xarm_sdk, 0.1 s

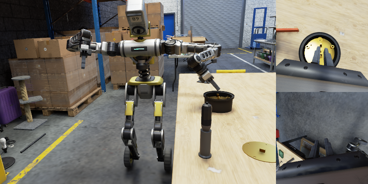R 409 -299 275, 42 0 -91, -78 -50 -37, 19. L 366 504 127, -4 64 -77, 100 5 -1, 13. Base. Camera 1583 308 467, -94 -21 -28, -20 98 -6
right.set_servo_cartesian([408.5, -299.1, 275.3, -157.8, -11.9, -62.4])
right.set_gripper_position(146)
left.set_servo_cartesian([366.3, 503.8, 126.9, -179.3, -40.0, 92.2])
left.set_gripper_position(98)
base.move(0.0, 0.0, 0.0)

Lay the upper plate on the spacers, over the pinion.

left.set_servo_cartesian([366.3, 503.8, 130.9, -179.5, -40.0, 92.3])
